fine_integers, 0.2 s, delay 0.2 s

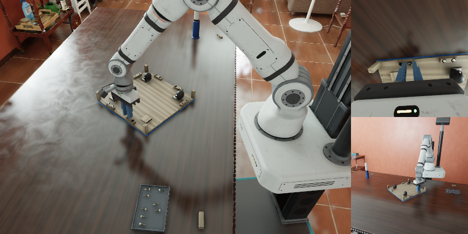R 591 -172 46, 1 1 -100, 67 -74 0, 16. Base. Camera 486 645 776, -7 -73 -68, -99 10 0
59072,-17164,4636,-29255,-11316,-147,1606,0,0,0

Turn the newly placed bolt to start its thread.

58986,-17113,4465,-29282,-11325,-66,1006,1,0,2
